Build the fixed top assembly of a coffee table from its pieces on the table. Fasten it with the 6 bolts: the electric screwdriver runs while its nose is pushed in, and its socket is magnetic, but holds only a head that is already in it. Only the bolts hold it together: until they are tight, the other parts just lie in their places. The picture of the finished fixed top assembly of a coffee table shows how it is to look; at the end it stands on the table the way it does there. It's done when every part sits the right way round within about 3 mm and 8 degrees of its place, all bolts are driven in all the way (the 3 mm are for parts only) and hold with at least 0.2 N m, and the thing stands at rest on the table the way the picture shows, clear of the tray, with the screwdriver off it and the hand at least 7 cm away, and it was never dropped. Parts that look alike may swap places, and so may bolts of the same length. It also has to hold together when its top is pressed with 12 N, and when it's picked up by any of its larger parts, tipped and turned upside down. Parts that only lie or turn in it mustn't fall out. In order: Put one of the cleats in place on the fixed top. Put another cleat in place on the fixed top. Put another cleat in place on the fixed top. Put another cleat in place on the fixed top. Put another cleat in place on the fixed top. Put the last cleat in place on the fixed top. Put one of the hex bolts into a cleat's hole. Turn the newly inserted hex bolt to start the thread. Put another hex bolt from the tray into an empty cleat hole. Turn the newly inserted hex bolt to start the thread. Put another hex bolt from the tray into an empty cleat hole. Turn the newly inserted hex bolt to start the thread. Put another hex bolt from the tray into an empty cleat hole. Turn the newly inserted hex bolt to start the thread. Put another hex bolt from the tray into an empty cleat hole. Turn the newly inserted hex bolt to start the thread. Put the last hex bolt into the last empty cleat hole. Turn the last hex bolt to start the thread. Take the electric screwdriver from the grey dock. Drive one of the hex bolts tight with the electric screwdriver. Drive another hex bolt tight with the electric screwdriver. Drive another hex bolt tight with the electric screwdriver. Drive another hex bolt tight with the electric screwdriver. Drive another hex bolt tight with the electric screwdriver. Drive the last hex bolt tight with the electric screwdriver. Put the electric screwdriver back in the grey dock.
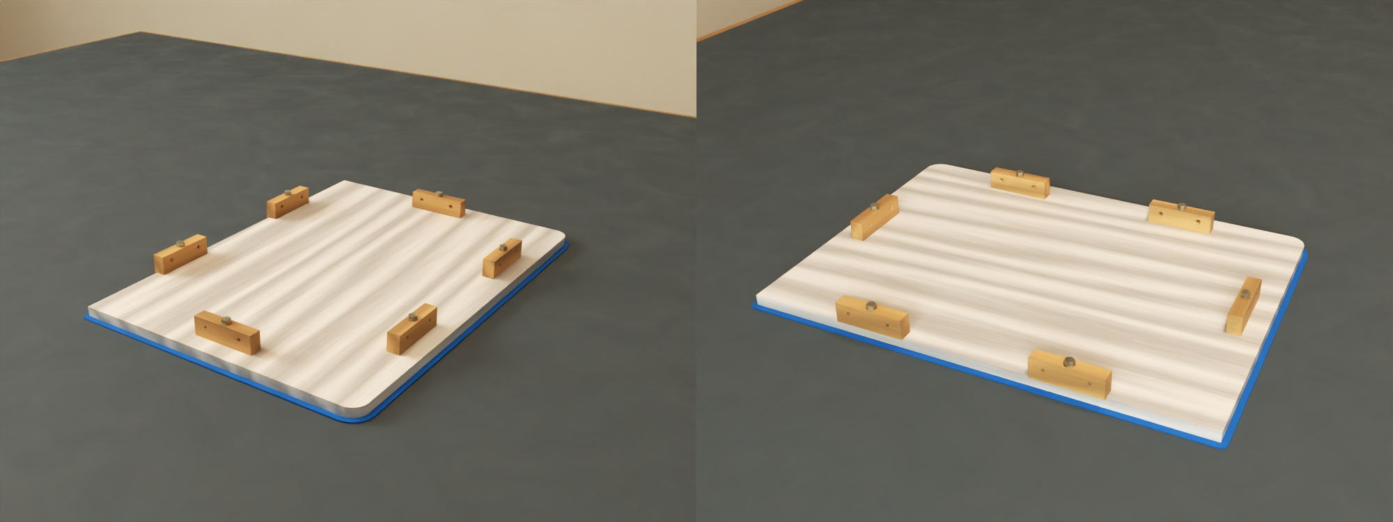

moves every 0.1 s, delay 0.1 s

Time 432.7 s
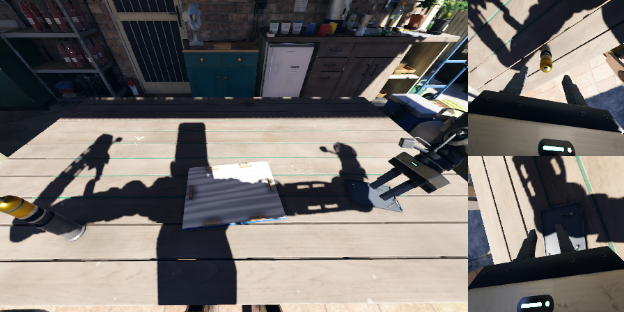C547 R615608310443580483501521598038e624547253 L386562284500600500572500430068e371538221 E501547

R532506490515478510500
R526509490513482508500
R516507493508488505500
R507504496504494502500
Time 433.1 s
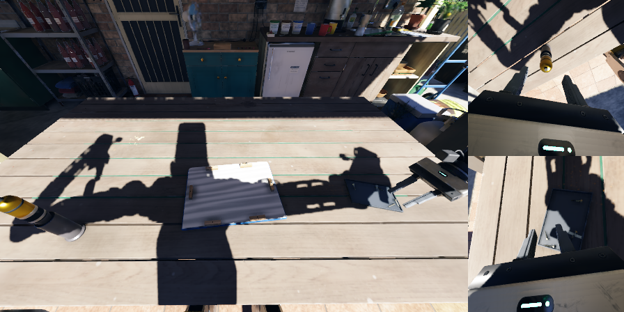C547 R626611306437576482474502596038e621551259 L386562284500600500572500430068e371538221 E501547

R502502499
R501501500500499500500
hold
hold
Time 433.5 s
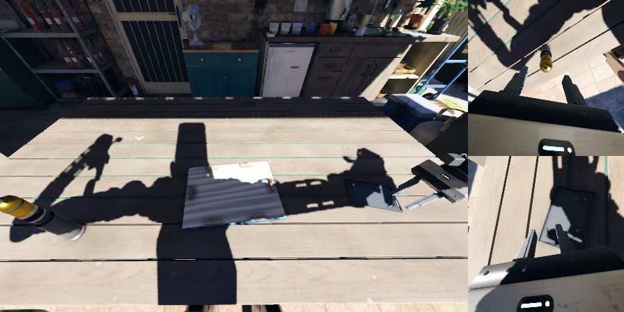C547 R627611306437575481471500596038e621551260 L386562284500600500572500430068e371538221 E501547

hold
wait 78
R500501500501500500474
R499505500501499500500
R499509499500498500500
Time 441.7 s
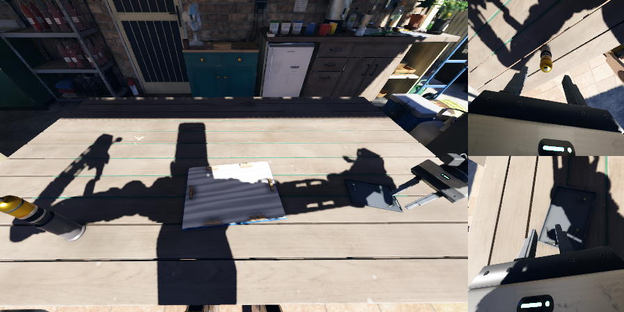C547 R627612306437576481471500596012e621551260 L386562284500600499572500430068e371538221 E501547

R499512499
R499511500500499500500
R500508500500499500500
R500504500
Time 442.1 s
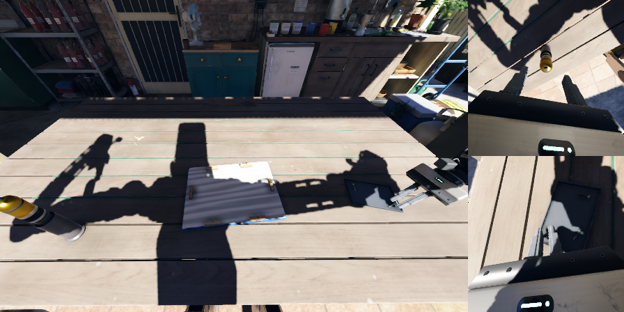C547 R626616306438576480469500595012e619553262 L386562284500600500572500430068e371538221 E501547

R500503500
hold
hold
R500501501500500500488
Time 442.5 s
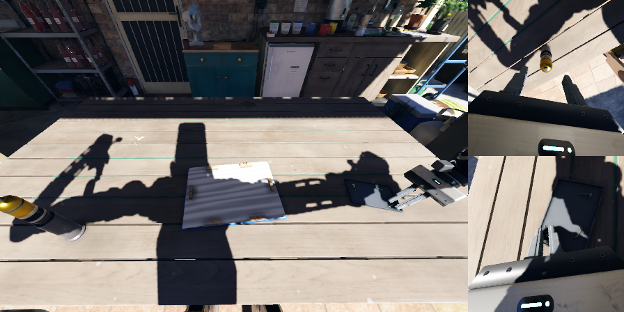C547 R626617306438575480469500595012e618554263 L386563284500600500572500430068e371538221 E501547

hold
hold
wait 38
R500500500
R500493499
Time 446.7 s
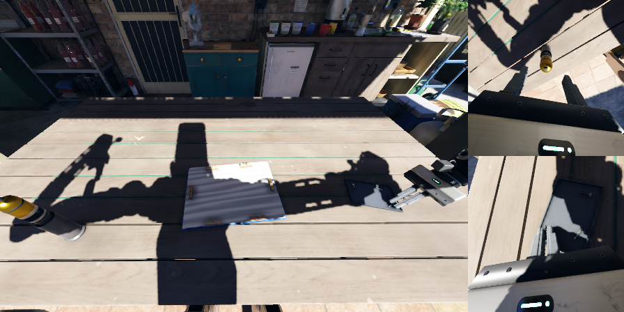C547 R626617306438575480469500595006e618554263 L386562284500600500572500430068e371538221 E501547

R500484499
R498473500501500500500
R493468503503499500500
R481477506507497499500
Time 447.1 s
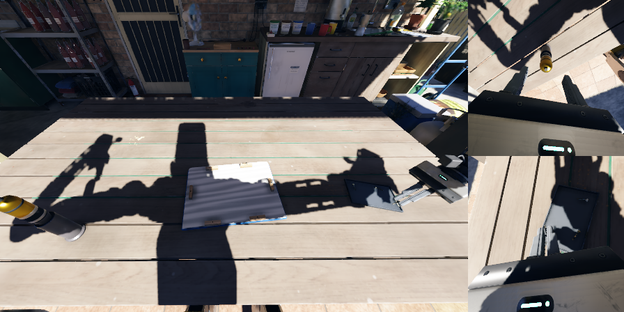C547 R625607306438576481468498595006e623549256 L386562284500600499572500430068e371538221 E501547

R467491508511495498500
R457498511514493497500
R451499513516492496500
R449499513517492496500
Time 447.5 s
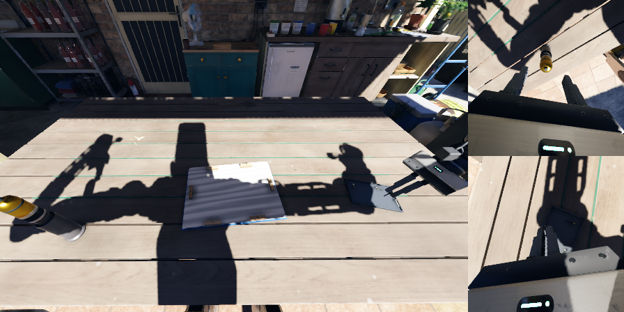C547 R610605310443581489460484590006e627544246 L386562284500600499572500430068e371538221 E501547

R450499512517492496500
R450500511516491495500
R449500512516491494500
R449501512516491494500
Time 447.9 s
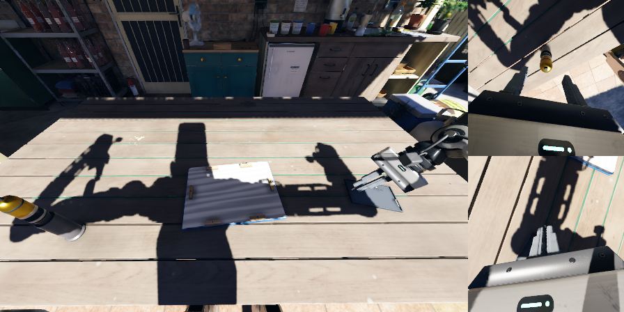C547 R588604315450587502447467578006e628543244 L386562284500600499572500430068e371538221 E501547

R450501512516491494500
R450500512516491493500
R450500512515491493500e492514519
R450500512515490492500
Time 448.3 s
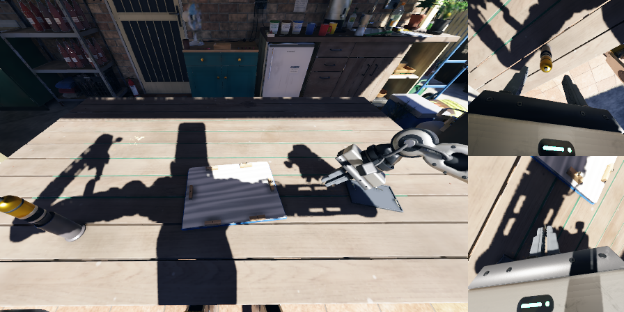C547 R566605320458589517433457560006e625548250 L386562284500600499572500430068e371538221 E501547

R451500511514490492500
R450500511514491491500
R450500513514491491500
R450500513514491490500
